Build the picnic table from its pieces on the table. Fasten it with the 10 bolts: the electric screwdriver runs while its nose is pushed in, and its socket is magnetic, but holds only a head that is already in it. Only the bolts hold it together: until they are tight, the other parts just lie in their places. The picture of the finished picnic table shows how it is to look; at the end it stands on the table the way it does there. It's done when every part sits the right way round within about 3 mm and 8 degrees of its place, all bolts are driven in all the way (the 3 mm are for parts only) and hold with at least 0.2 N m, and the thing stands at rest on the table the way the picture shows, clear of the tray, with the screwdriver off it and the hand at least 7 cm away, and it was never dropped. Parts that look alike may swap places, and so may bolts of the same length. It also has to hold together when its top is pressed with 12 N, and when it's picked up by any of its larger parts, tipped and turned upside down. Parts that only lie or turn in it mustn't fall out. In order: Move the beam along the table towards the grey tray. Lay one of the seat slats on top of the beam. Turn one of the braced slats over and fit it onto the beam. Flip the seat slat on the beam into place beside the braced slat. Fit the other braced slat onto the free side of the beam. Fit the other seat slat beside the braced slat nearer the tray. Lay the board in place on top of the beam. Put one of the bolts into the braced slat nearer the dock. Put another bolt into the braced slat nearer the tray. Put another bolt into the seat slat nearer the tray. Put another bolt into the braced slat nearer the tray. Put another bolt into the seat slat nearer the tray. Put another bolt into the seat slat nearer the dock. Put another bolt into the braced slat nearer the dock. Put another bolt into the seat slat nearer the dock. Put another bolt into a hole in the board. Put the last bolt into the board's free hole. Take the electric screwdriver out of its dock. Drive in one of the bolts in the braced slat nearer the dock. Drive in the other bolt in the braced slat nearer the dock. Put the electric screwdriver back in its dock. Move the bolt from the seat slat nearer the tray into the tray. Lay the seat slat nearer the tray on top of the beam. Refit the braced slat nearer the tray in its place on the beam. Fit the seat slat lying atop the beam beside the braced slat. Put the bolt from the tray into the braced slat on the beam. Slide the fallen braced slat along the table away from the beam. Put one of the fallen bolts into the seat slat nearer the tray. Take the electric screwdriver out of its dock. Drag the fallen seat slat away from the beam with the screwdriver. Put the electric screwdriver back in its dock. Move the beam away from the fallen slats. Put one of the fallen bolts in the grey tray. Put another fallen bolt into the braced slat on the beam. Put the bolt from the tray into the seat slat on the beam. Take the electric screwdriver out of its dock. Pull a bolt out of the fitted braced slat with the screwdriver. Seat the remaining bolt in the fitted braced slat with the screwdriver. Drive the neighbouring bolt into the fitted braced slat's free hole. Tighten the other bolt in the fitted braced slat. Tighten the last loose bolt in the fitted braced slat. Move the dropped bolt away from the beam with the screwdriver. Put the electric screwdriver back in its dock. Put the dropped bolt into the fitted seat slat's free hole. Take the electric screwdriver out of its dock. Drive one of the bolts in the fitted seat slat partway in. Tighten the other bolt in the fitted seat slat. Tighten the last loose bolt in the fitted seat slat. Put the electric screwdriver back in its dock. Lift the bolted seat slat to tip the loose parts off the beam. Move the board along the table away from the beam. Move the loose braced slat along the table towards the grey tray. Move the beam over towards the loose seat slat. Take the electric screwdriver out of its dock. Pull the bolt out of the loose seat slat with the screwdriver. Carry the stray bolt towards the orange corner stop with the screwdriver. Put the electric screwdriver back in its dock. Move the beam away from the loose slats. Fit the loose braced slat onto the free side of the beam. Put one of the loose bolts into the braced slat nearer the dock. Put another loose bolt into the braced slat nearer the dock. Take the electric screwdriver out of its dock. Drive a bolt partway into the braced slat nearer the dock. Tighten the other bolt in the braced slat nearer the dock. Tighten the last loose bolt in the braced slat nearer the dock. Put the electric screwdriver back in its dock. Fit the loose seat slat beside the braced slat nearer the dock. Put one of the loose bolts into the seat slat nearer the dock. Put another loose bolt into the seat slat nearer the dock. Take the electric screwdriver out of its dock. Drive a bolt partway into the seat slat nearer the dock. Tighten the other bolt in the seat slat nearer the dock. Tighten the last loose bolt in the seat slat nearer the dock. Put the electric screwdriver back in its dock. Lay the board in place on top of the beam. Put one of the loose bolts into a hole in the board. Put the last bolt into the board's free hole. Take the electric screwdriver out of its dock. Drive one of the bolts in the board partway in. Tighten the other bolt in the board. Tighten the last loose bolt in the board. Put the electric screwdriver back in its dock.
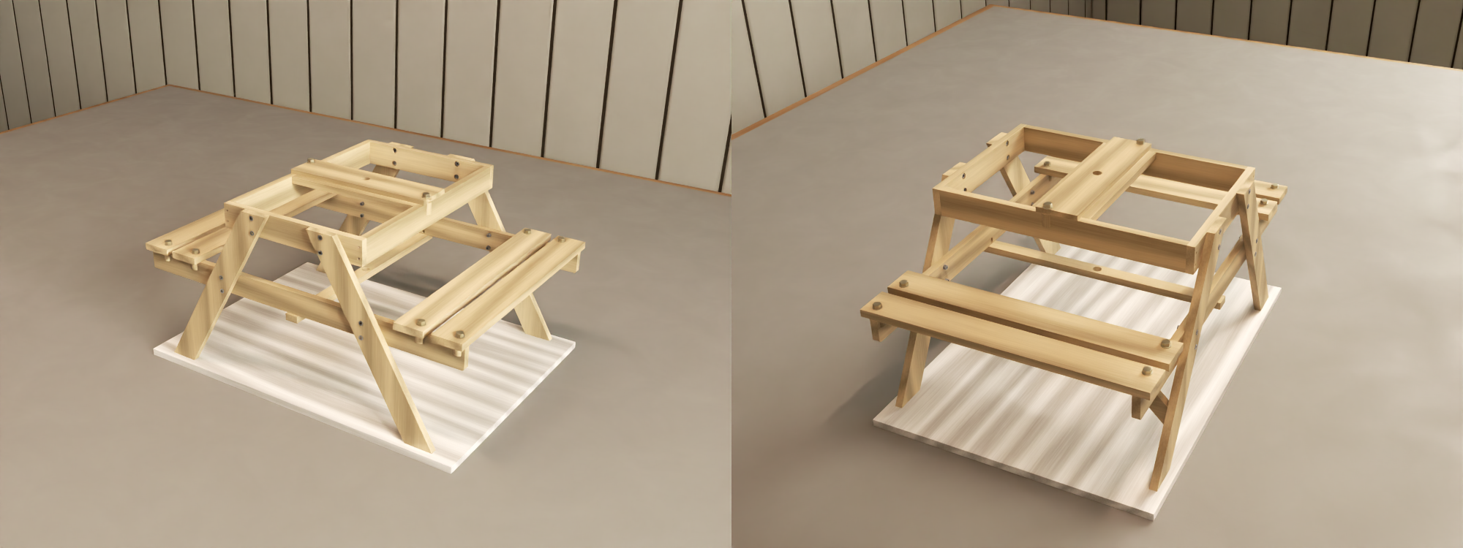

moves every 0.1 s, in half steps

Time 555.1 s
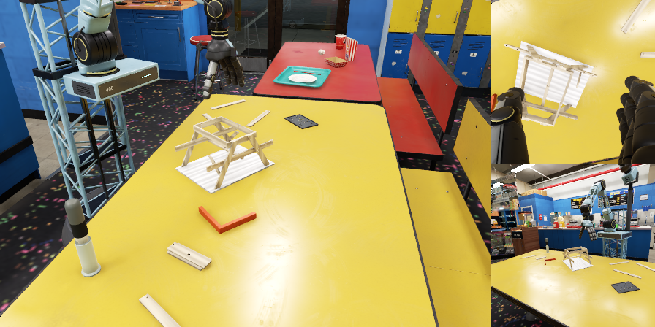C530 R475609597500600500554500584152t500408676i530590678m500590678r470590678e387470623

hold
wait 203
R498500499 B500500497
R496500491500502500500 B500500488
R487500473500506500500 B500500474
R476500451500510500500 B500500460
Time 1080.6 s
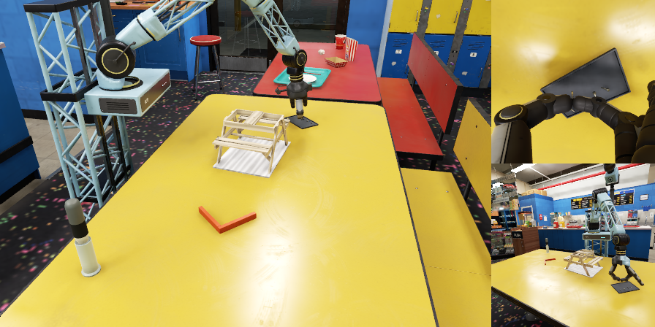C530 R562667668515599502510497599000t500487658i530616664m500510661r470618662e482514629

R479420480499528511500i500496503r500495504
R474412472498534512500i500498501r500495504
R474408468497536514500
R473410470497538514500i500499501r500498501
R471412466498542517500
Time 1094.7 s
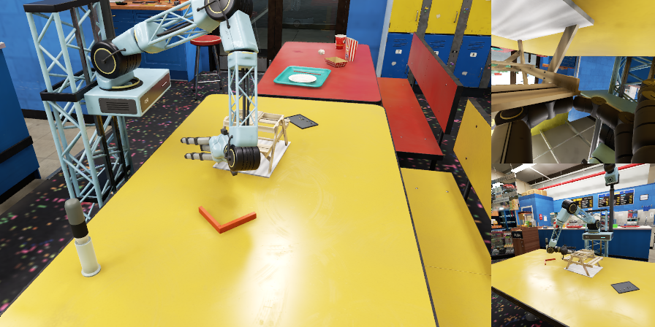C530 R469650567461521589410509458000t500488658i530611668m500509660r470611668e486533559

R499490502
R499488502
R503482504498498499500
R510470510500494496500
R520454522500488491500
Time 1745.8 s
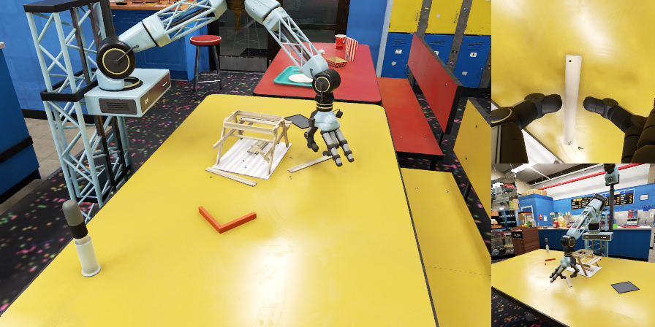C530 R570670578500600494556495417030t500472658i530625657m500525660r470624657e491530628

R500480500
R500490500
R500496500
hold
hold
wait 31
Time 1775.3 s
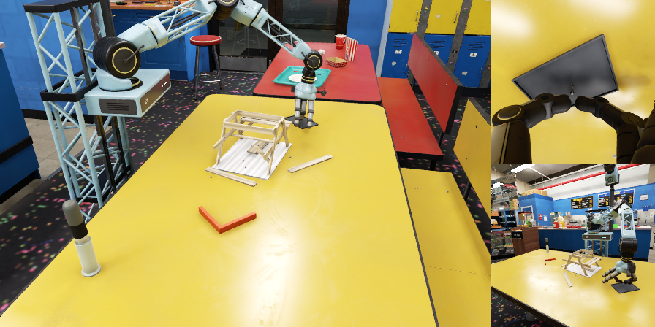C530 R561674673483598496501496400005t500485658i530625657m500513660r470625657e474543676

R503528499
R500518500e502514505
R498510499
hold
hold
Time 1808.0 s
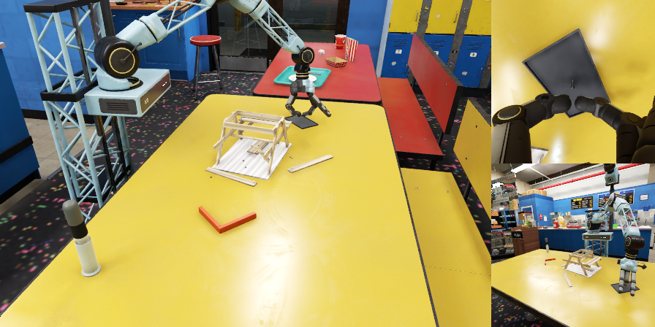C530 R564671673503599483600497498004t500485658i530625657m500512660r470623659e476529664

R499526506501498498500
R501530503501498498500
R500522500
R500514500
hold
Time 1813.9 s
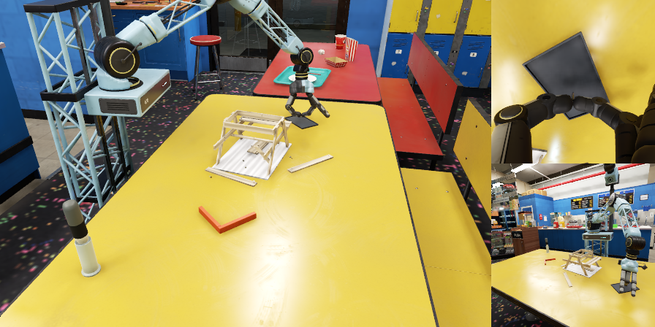C530 R564671674503598482600496499000t500487658i530621660m500510660r470618663e475529665

R482482488493500505500i500496503r500499500
R468476479485502510500
R454472471477502513500i500494504r500502498
R439470465469502515500i500494504e467496546
R430470458465502515500i500494504r500504497
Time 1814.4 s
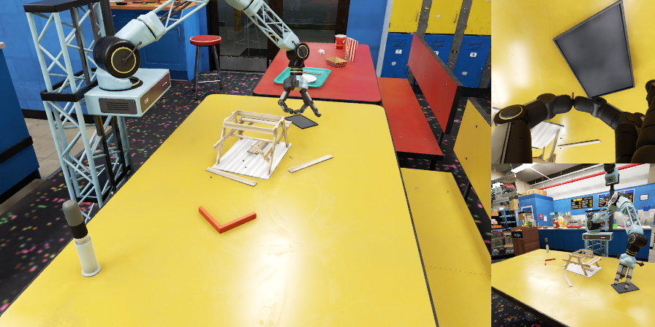C530 R552664666494593465600506497000t500487658i530613666m500510660r470612668e470526670

R424472455462504516500
R425472453461502513500i500498502
R426472451459500512500
R423472452457500509500
R423474452456500506500
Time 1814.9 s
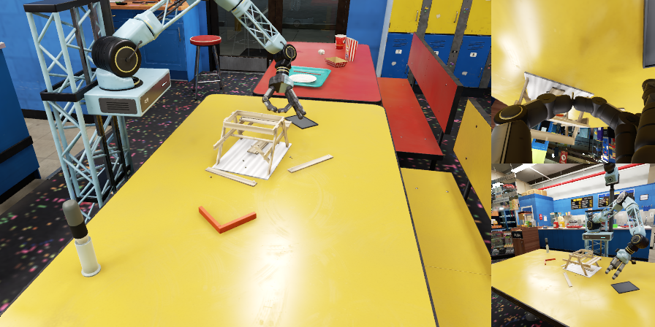C530 R533657654485577438599513493000t500487658i530611668m500510660r470614666e459526683

R423472452457498504500
R425472453458496502500i500500499
R425472453457492500500
R424472455455492499500i500500499
R425474453457490495500e425540569
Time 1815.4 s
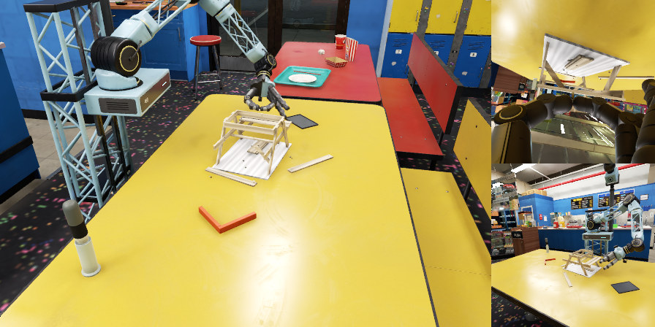C530 R511648639489545412599509493000t500487658i530610667m500510660r470614666e443530699

R426476451458488493500t500502499
R431482459463488494500i500500501
R445492468469490495500
R462504477478492495500
R479512489488496498500
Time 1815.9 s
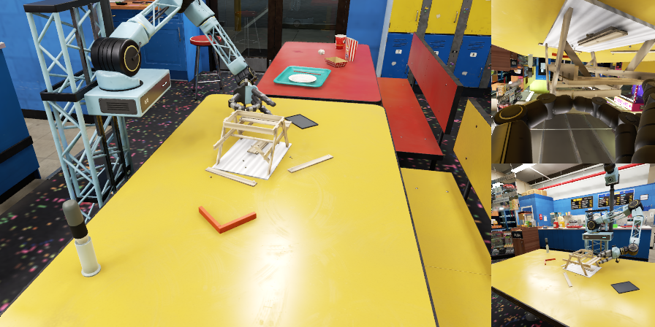C530 R497646630500521402600503501000t500487658i530611668m500510660r470614666e426541713

R491514495494498499500
R497512496
R500506500
R500502500
hold
hold
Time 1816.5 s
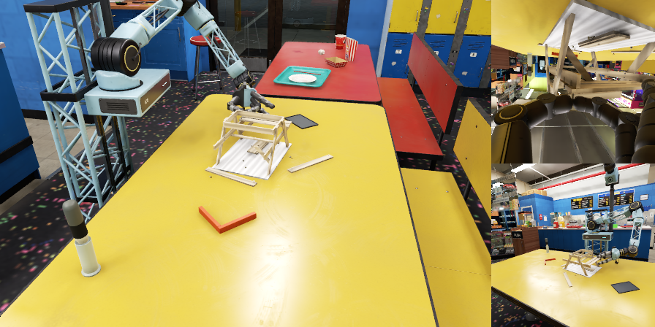C530 R497648630500519402600503501000t500487658i530610668m500510660r470614666e426545714

R500500500
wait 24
Rm500498500
hold
hold
hold
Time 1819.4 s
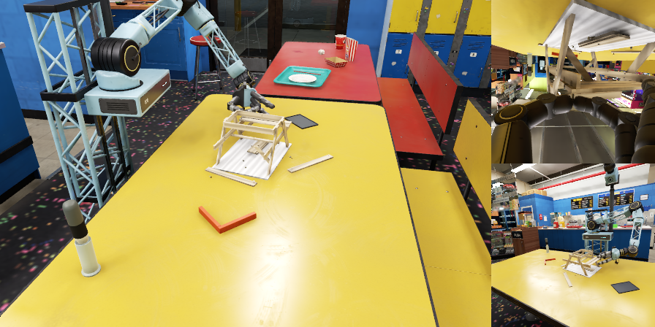C530 R497648630500519402600503501000t500487658i530610668m500510661r470614666e426544714

Rm500497499
hold
hold
R497502501
R497504501
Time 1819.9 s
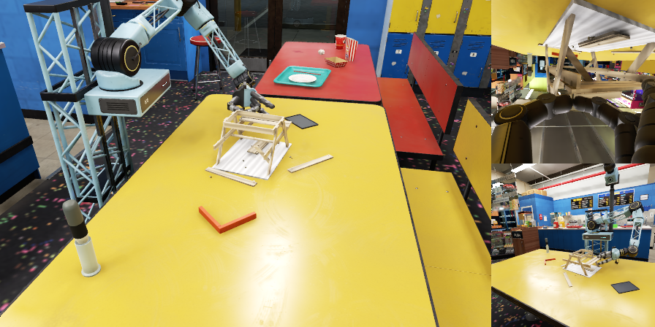C530 R496648630500519402600503501000t500487658i530610668m500510661r470614666e426545714

R499506502
R500504500
hold
hold
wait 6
Rm500497498
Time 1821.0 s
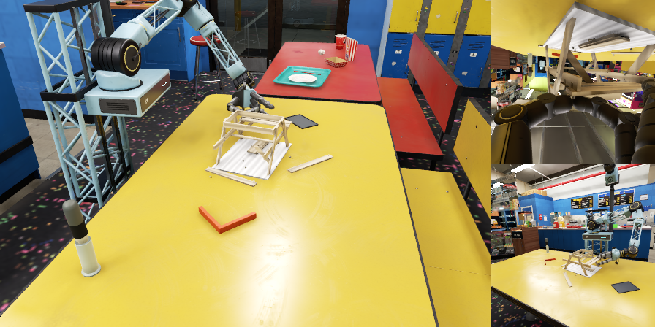C530 R496649630500519402600503501000t500487658i530610668m500510661r470614666e426545714

R500504500
hold
R501502498
hold
hold
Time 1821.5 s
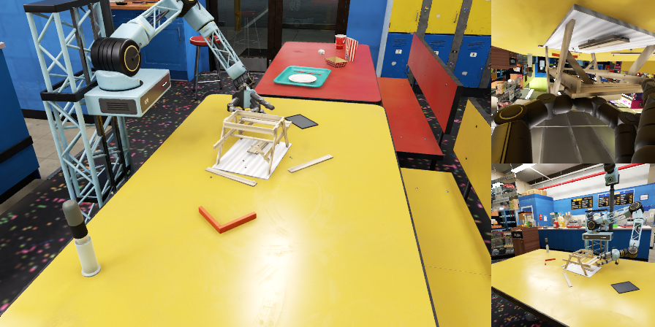C530 R496649630500519402600503501000t500487658i530610668m500510660r470614666e426546715

hold
hold
hold
R500502500
hold
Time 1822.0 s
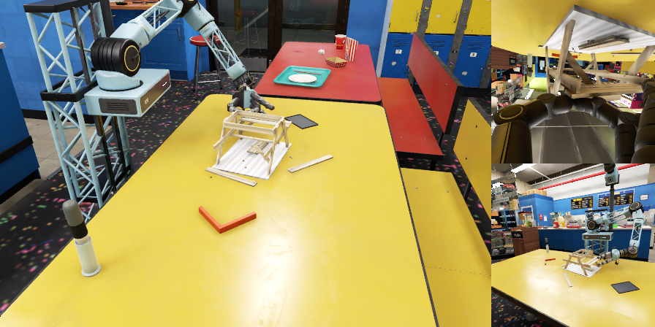C530 R496650630500519402600503501000t500487658i530610668m500510660r470614666e426546715

hold
R498500499
hold
hold
hold
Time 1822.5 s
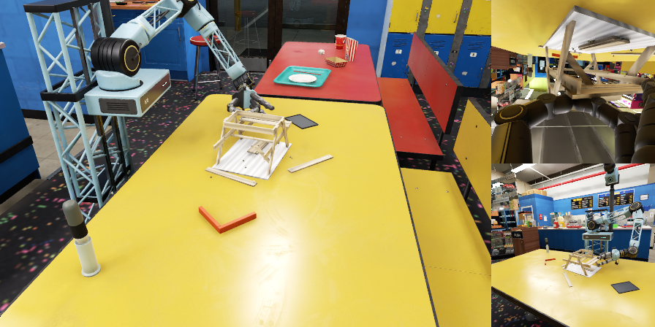C530 R496650630500519402600503501000t500487658i530610668m500509660r470614666e426546715

hold
Rt500501500m500498499
Rm500499500r500501500
Rt500499500m500501500
Ri500501499m500502500
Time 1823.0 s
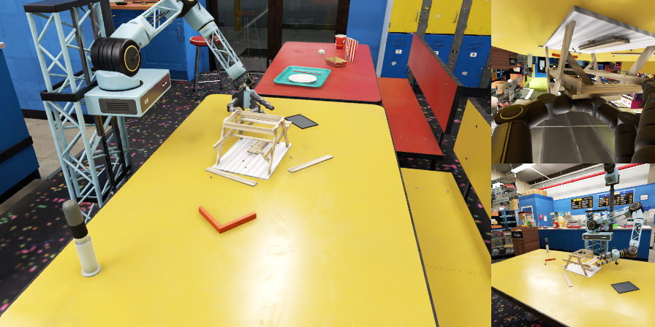C530 R496650630500519402600503501000t500487658i530610668m500509660r470614666e426546715

Rt500498500
Rt500498500i500506495m500503500r500505496
Ri500510493r500507494
Ri500511492r500508493
Ri500508494r500506495
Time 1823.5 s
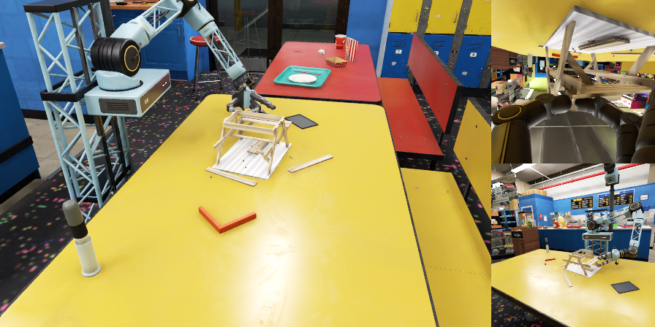C530 R496650630500519402600503501004t500485658i530622660m500512660r470621660e426546715

Rr500504497
Ri500502498r500502498
Rr500501499
hold
Ri500503497r500504496
hold
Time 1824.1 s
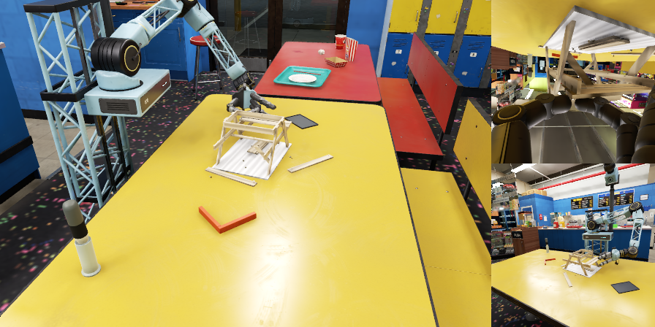C530 R496650630500519402600503501004t500485658i530622660m500513660r470621660e426546715

hold
hold
hold
hold
hold
hold
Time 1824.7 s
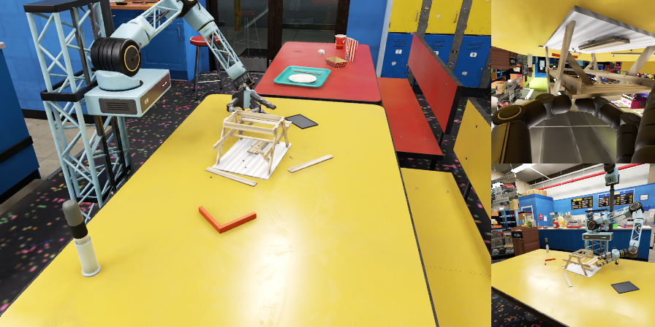C530 R496650630500519402600503501004t500485658i530622659m500513660r470622660e426546715

hold
hold
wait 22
R500498500
R499492502
R501488503
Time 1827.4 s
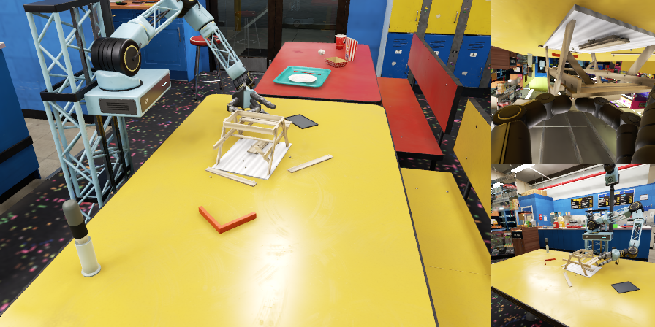C530 R496649630500519402600503501004t500485658i530622659m500513660r470622660e426545715

R501486503
R500486504
R498478508
R499470511
R501466512
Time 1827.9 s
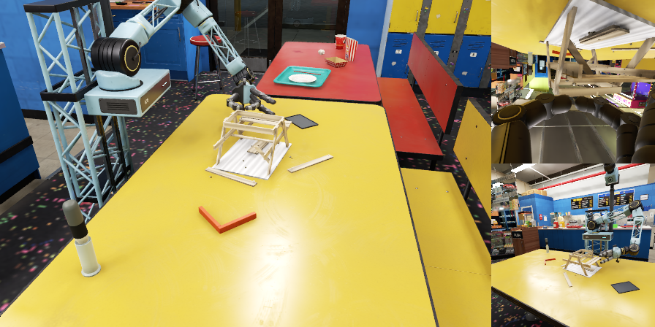C530 R496645632500519402600503501004t500485658i530622659m500513660r470622660e424541714

R500466509
R500470504
R499480502
R500490500
hold
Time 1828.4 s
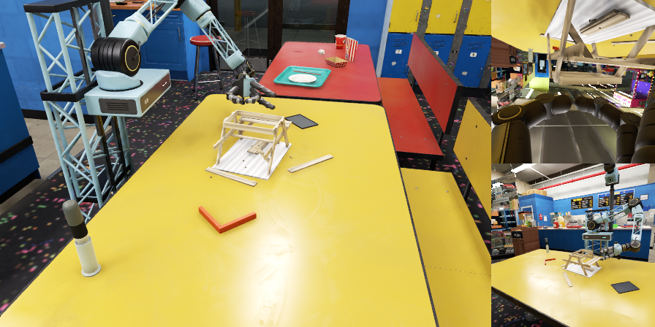C530 R496637634500519402600503501004t500485658i530622659m500513660r470622660e422536713

R500500500
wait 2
Rt500499501m500501501
Rt500489510i500498501m500511509
Rt500467521i500487510m500536520
Rt500438520i500481513m500558519
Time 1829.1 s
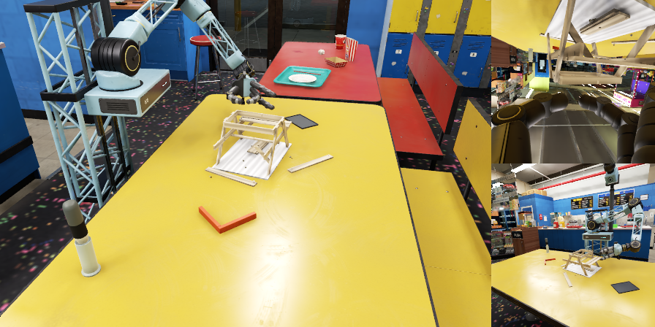C530 R496637634500519402600503501026t500475667i530616665m500525671r470622660e422536713

Rt500436510i500477513m500564508r500503497
Rt500455500i500485507
Rt500477496i500493502m500523496
Rt500488496i500501498
Rt500492497i500504496r500503497
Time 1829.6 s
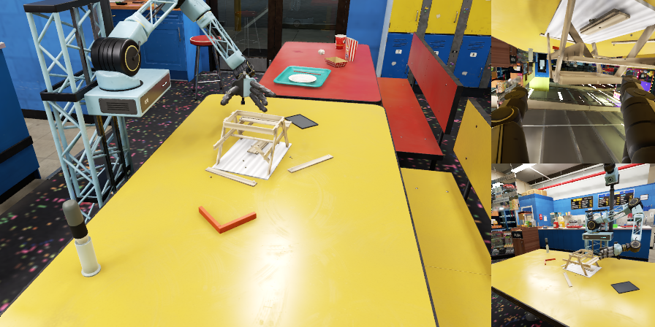C530 R496637634500519402600503501152t500412678i530587682m500590679r470621661e422536713

Rt500495498i500506496
hold
Ri500502499r500503497
Ri500499500
Rr500503497
Rr500503497
Rr500503497
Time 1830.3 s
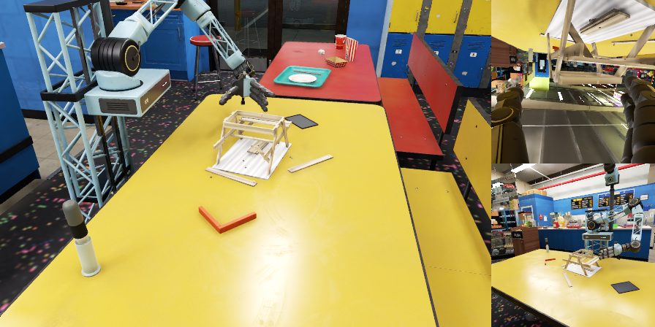C530 R496637634500519402600503501152t500407676i530590679m500590678r470618663e422536713

Rr500503497
hold
Rr500505496
hold
hold
Rr500505496
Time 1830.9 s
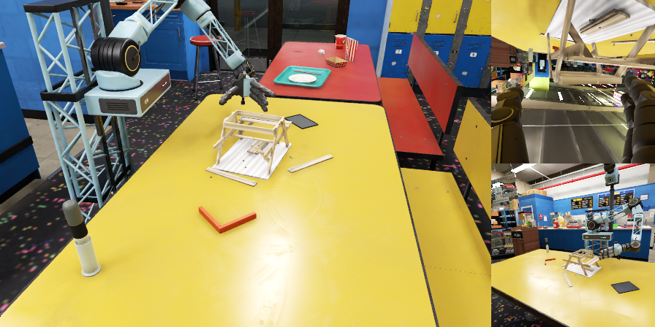C530 R496637634500519402600503501152t500407676i530590679m500590678r470620661e422536713

Rr500505496
hold
hold
Rr500502498
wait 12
Rt500501500r500502498
R501492498t500504500i500497499m500496499
R501482498t500508500i500493499m500493499
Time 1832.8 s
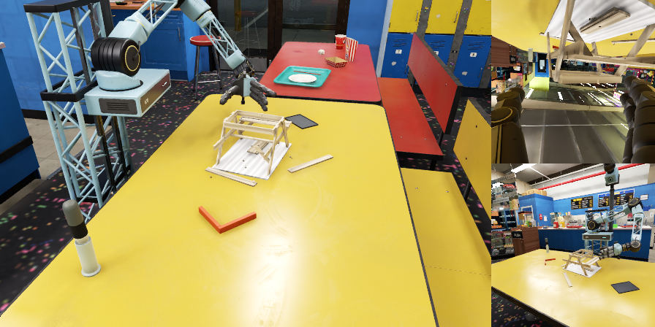C530 R496636634500519402600503501152t500410676i530588679m500587678r470622659e422536712

R498468490503502499500t500510500i500491500m500490500
R498456478504502497500t500511500i500490500m500490500
R493454458506504497500t500510500i500490500m500490500
R485460435510508494500t500508500i500489500m500490500
R484468416511510492500t500506500i500489500m500490500
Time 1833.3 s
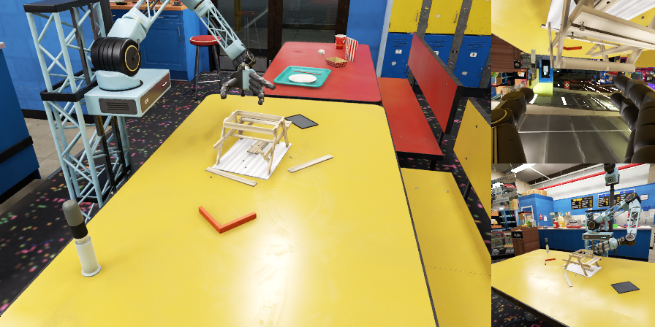C530 R494626623497525403600499496124t500424676i530571678m500572678r470622659e421524707

R483478405514510491500t500506500i500489500m500489500
R483482400515512490500t500506500i500489500m500488500
R483484400516512491500t500507500i500489500m500488500
R483484400516512491500t500508499i500489500m500489500
R479482403516512491500t500509499i500489500m500489500
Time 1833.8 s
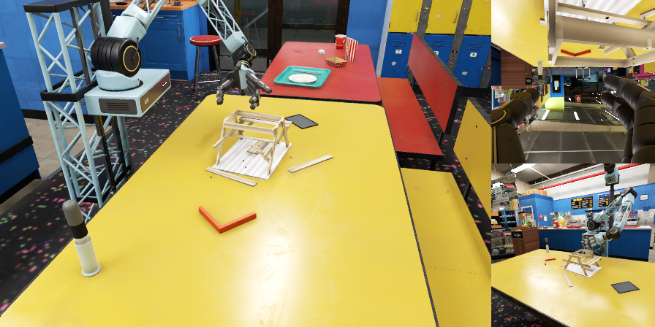C530 R489622596489539409598492485098t500434676i530555678m500555678r470622659e427510695

R475480403515510490500t500509500i500489500m500489500
R474480400515510490500t500509500i500489500m500489500
R472484399516512491500t500510500i500495500m500495500
R474488400516512491500t500510500i500495500m500495500
R473488402515510490500t500510500
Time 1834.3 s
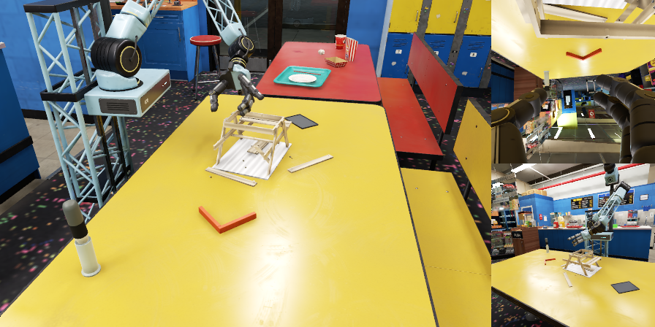C530 R482618569483553417595486472073t500447676i530544678m500543678r470622659e433497679

R470484404515510490500t500510500
R468484403515512490500t500503499i500496499m500497499r500502498
R466486402516512491500t500511498i500490498m500490498r500499500
R462488402516512491500t500519496i500484497m500484497r500496504
R457488402516512488500t500518497i500488498m500487498r500493506
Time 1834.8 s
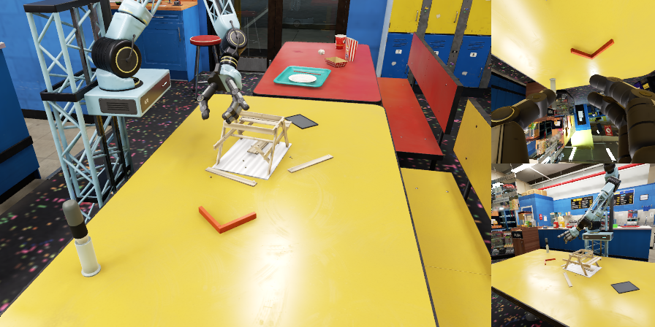C530 R473615543480567428590483459044t500463674i530531676m500531676r470618663e438485657

R458488405516512488500t500497501i500508501m500508501r500505496
R459490408515510490500i500513502m500513502r500507494
R459490408515510490500m500512502r500506494
R455490410515512490500r500504496e495470411
R451490413515512490500r500504496e499480425
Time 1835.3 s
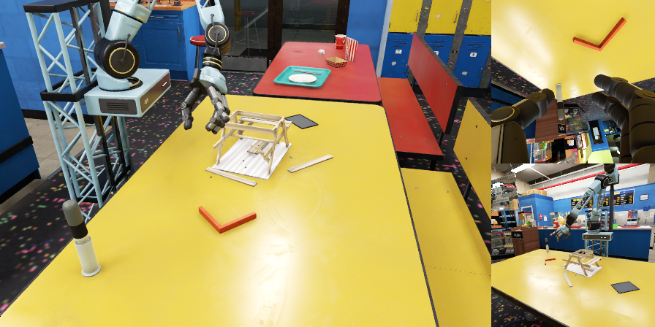C530 R461612518480578441583482447060t500457675i530541678m500541678r470620661e438474631

R450492416515512490500r500503497e501486430
R452492420514510491500e498488428
R456492425514510491500r500503497e495488429
R460492431512510490500r500503497e494490431
R459494433511508492500r500503497e493492433
